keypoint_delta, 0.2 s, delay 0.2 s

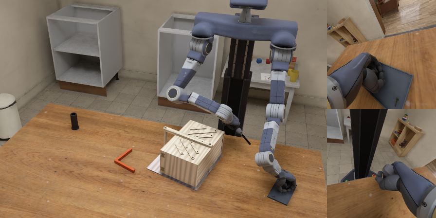R 376 1139 1612, -14 96 26, 81 -4 58, 0, tips 35 64 103, 20 38 67, 6 37 67, -9 33 63, -22 31 61. L 617 1232 1211, 11 98 -17, -96 6 -29, 0, tips 18 -37 105, 19 -55 108, 7 -43 75, -10 -40 66, -21 -39 60. Base. Camera 1230, 1 53 85, 100 -2 0

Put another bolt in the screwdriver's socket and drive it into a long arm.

R500499500501500499501500499t499500500i501507492m500507493r499510490l500508487 L501503501501500501501500501t500496501i500504500m500500500r500500500l500500500 B500500500
